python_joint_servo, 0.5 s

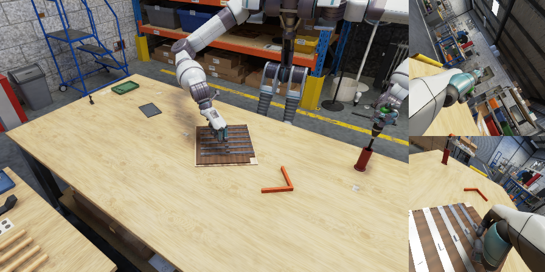R joints 61 44 -62 97 70 -51 -20, 677 -119 60, 0 1 -100, 49 87 1, 1, tips 24 43 133, 27 74 135, 8 54 93. L joints 80 93 -114 117 -90 -54 -105, 540 451 288, 64 -76 14, -77 -64 0, 0, tips 84 -118 98, 32 -69 107, 7 -64 101. Torso joints 520. Base. Camera 1591 313 844, -70 -39 -60, -47 88 -3
right.servo_j([1.070, 0.774, -1.082, 1.692, 1.230, -0.898, -0.353])
right.gripper.move(0.001)
right.move_thumb(0.024, 0.043, 0.133)
right.move_index(0.027, 0.074, 0.135)
right.move_middle(0.008, 0.054, 0.093)
left.servo_j([1.404, 1.625, -1.983, 2.044, -1.567, -0.943, -1.829])
left.gripper.move(0.000)
left.move_thumb(0.084, -0.118, 0.098)
left.move_index(0.032, -0.069, 0.107)
left.move_middle(0.007, -0.064, 0.101)
torso.move(0.520)
base.move(0.000, 0.000, 0.000)

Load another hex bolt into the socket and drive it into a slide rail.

right.servo_j([1.071, 0.774, -1.081, 1.692, 1.230, -0.900, -0.352])
right.gripper.move(0.000)
right.move_index(0.027, 0.073, 0.135)
left.servo_j([1.500, 1.722, -1.956, 2.130, -1.540, -0.805, -1.845])
left.move_thumb(0.083, -0.118, 0.099)
left.move_index(0.032, -0.067, 0.104)
left.move_middle(0.007, -0.062, 0.097)
